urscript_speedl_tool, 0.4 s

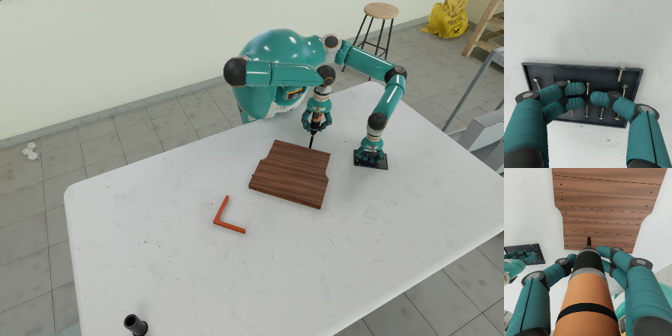R 239 840 910, 0 100 0, -97 0 24, 26, tips 0 -23 145, 12 20 146, -12 21 146. L 515 1063 925, 10 99 -3, -97 11 22, 6, tips 0 12 128, 12 -12 130, -12 -12 131. Base. Camera 1065, -1 77 64, 100 1 0

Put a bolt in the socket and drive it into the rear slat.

speedl(in_tool([0.000, 0.000, 0.000, 0.00, 0.00, 0.00]), a=5) # right
rq_move(233) # right
set_thumb([0.000, 0.000, 0.000]) # right
set_index([0.000, 0.000, 0.000]) # right
set_middle([0.000, 0.000, 0.000]) # right
speedl(in_tool([0.000, 0.000, 0.000, 0.00, 0.00, 0.00]), a=5) # left
rq_move(254) # left
set_thumb([0.000, -0.012, -0.001]) # left
set_index([0.000, 0.012, -0.002]) # left
set_middle([0.000, 0.013, 0.000]) # left
set_base([0.000, 0.000, 0.000])
